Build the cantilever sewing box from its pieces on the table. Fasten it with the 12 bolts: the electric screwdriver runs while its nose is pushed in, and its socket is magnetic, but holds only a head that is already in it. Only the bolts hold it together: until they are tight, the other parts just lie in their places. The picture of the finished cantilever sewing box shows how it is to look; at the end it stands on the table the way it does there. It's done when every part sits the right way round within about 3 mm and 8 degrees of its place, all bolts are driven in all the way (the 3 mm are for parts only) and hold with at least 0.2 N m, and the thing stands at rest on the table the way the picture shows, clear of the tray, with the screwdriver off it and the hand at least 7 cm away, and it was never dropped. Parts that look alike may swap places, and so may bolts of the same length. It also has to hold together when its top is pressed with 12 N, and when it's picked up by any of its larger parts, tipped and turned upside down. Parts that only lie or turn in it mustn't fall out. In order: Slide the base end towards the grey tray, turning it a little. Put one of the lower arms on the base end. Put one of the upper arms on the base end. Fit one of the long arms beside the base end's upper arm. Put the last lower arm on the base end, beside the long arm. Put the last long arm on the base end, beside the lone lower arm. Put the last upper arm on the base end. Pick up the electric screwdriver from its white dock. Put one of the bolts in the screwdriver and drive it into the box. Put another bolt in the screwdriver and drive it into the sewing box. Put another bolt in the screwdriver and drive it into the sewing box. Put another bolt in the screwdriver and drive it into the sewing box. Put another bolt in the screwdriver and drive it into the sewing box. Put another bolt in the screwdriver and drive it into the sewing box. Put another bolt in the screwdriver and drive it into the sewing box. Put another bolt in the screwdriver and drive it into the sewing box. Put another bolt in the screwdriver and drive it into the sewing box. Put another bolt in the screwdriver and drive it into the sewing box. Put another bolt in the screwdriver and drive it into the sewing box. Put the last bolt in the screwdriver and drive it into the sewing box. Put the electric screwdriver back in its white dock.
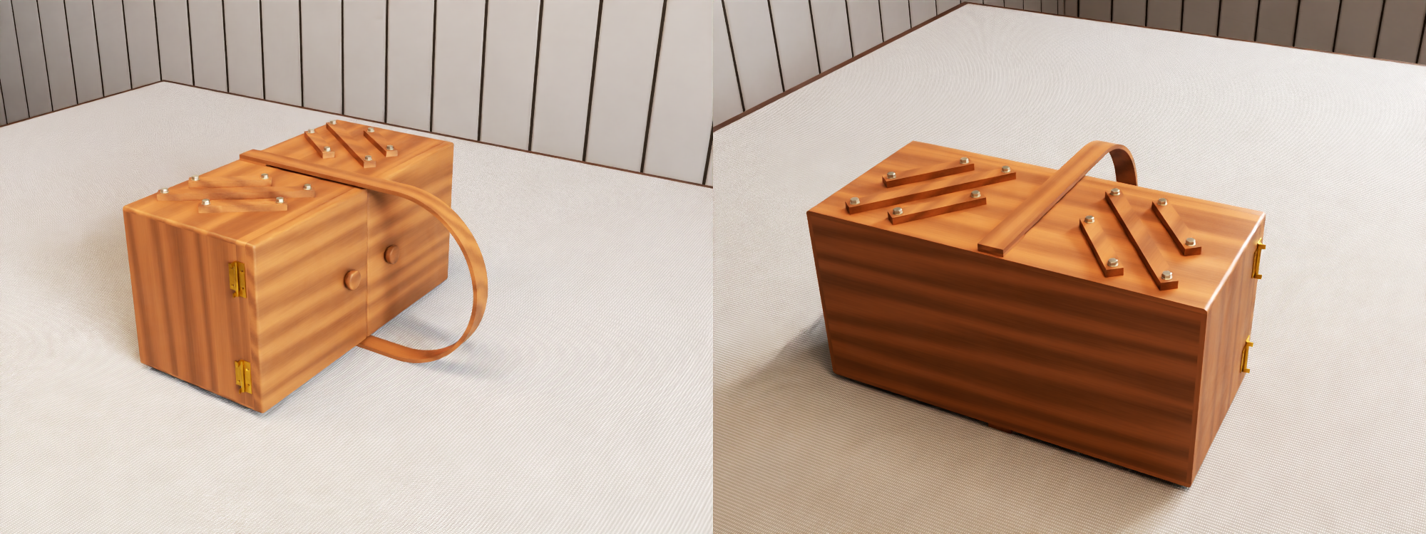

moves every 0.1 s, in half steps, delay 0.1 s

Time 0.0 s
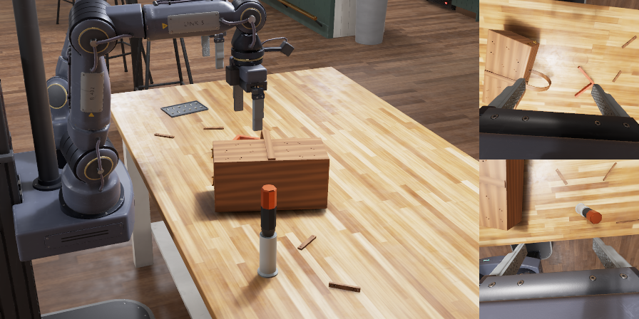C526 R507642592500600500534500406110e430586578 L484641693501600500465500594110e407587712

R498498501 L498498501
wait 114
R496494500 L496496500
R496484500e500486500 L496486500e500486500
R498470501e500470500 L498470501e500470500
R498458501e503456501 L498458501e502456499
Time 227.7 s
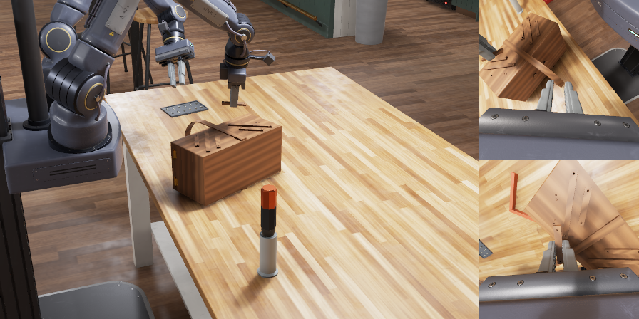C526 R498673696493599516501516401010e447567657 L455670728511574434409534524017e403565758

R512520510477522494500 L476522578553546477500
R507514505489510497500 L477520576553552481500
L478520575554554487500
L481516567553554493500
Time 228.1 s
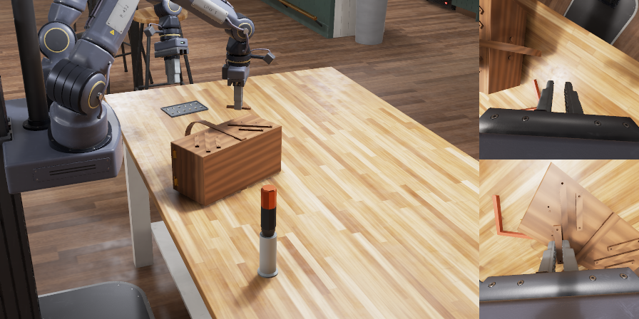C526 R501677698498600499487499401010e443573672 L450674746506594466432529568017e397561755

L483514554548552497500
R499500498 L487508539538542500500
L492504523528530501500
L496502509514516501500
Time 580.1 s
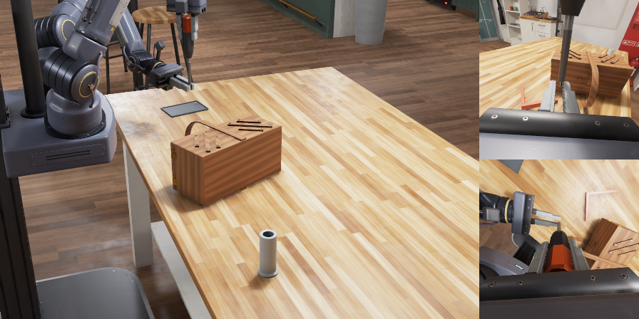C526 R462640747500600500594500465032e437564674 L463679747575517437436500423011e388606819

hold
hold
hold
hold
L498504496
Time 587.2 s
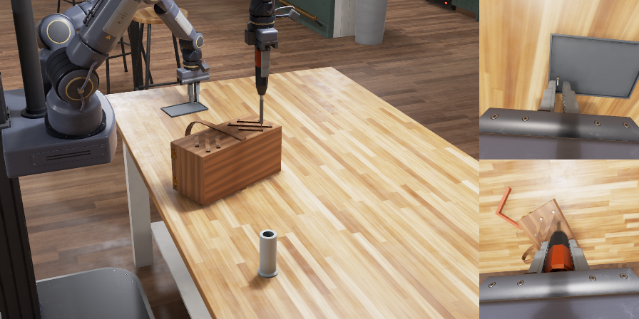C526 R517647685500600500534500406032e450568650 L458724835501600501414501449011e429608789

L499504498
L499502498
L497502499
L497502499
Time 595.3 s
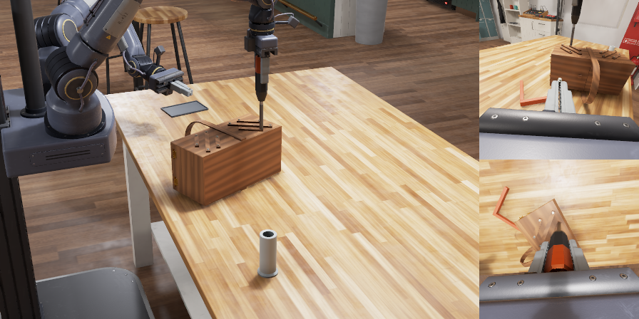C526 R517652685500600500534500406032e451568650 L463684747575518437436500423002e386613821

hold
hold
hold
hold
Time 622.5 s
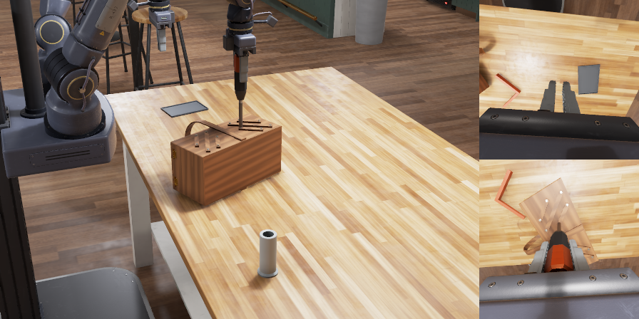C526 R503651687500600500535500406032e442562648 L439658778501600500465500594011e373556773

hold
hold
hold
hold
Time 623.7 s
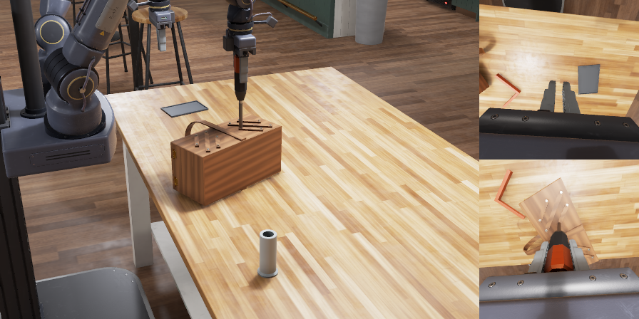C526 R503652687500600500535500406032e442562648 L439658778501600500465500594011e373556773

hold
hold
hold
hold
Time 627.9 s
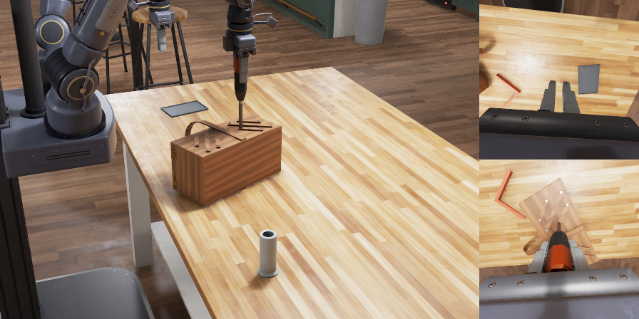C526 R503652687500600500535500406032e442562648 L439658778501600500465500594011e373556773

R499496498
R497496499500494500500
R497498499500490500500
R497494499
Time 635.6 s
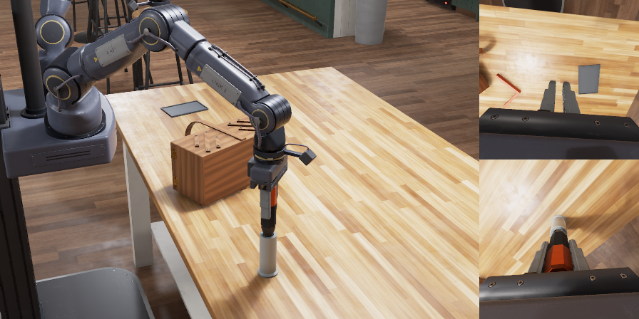C526 R519688568500600500464500407032e461595609 L439658778501600500465500594011e373556773

R498504501
hold
hold
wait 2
R500500500498502501530
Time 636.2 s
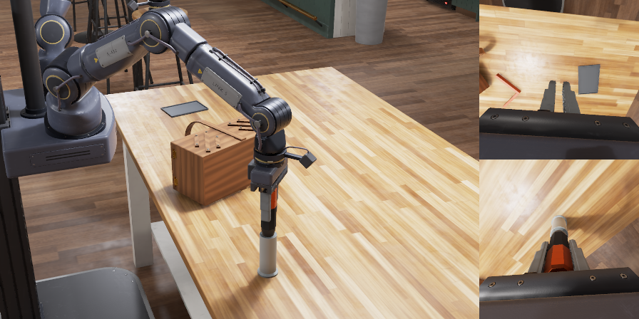C526 R519689569500600501464500407032e462596609 L439658778501600500465500594011e373556773

hold
R497500499499500498500
hold
R498498501
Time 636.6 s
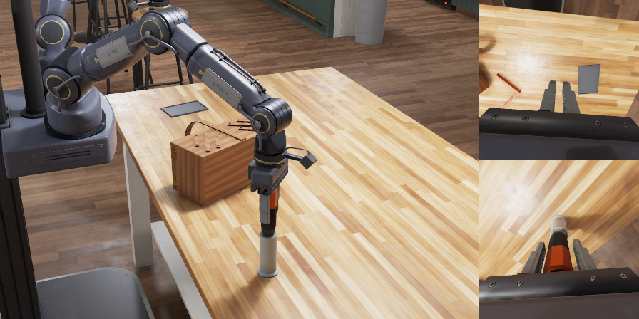C526 R519690569499600500463500407053e462596609 L439658778501600500465500594011e373556773

hold
hold
hold
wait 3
R496486502
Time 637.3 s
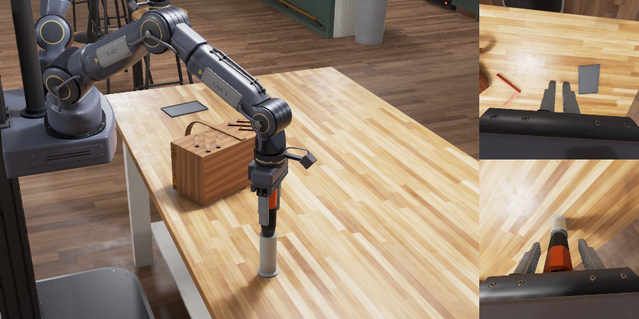C526 R519690569500600500463500407062e462596609 L439658778501600500465500594011e373556773

R496470502
R498446501
R498426501
R498414501
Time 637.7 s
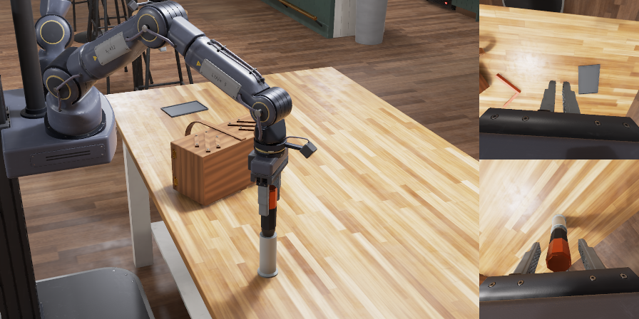C526 R519681569500600500463500407062e460593610 L439658778501600500465500594011e373556773

R497414499
R497428499
R498446501
R496470502
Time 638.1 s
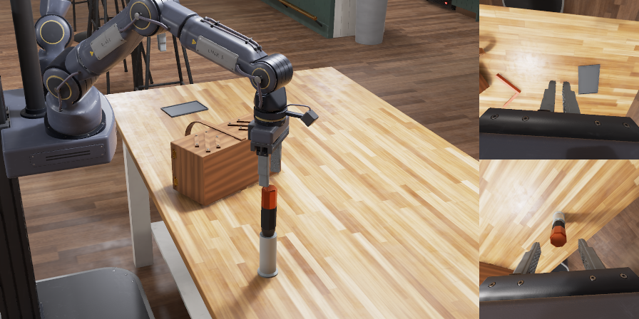C526 R519665568500600500463500407062e457586611 L439658778501600500465500594011e373556773

R496488502
hold
hold
hold
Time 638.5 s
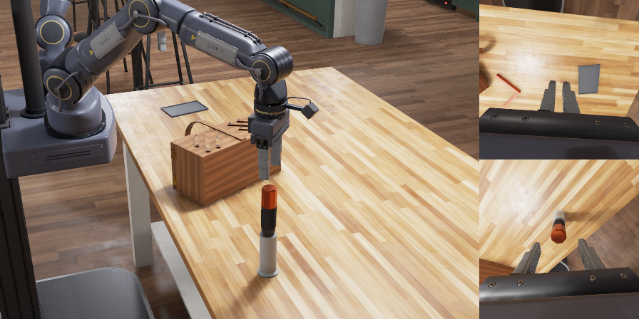C526 R519662569500600500463500407062e456585612 L439658778501600500465500594011e373556773

hold
hold
hold
hold
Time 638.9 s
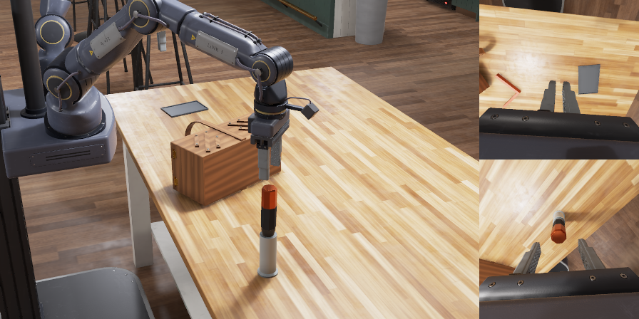C526 R519662569500600500463500407062e456585612 L439658778501600500465500594011e373556773

hold
hold
hold
hold
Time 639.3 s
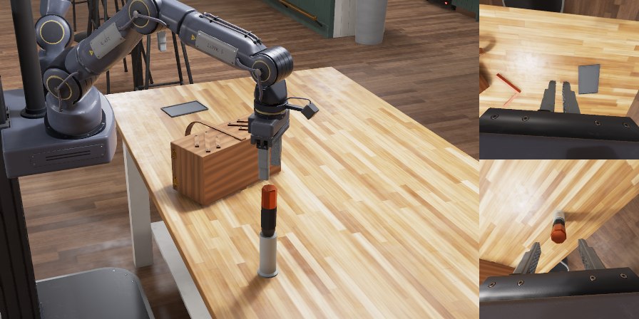C526 R519662569500600500463500407062e456585612 L439658778501600500465500594011e373556773

done
